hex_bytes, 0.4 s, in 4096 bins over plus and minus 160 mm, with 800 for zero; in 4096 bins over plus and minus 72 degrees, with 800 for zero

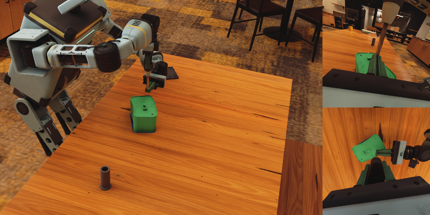R -11 860 1675, 1 100 0, 9 0 100, 34. L -6 1007 1685, -31 6 -95, -95 0 31, 3. Base. Camera 1923, 3 55 84, 100 -6 0

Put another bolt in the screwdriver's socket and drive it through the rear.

800800800800800800FF97B17FF7FF7F98007FED72800800800
